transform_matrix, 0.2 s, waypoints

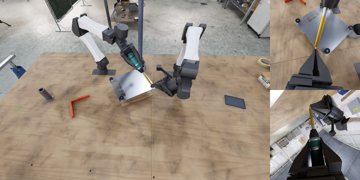R 280 10 262, 81 55 -21, -42 79 44, 33. L 325 98 164, -17 -67 -72, -93 34 -10, 2. Camera 806 51 719, -62 -8 -78, -8 100 -4
right matrix: -0.405 -0.422 0.811 0.280 0.269 0.793 0.547 0.010 -0.874 0.440 -0.208 0.262; gripper: 0.033
left matrix: -0.319 -0.933 -0.167 0.325 -0.656 0.345 -0.671 0.098 0.684 -0.105 -0.722 0.164; gripper: 0.002

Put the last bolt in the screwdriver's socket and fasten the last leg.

right matrix: -0.406 -0.422 0.811 0.280 0.269 0.793 0.547 0.010 -0.873 0.440 -0.208 0.263; gripper: 0.023
left gripper: 0.000
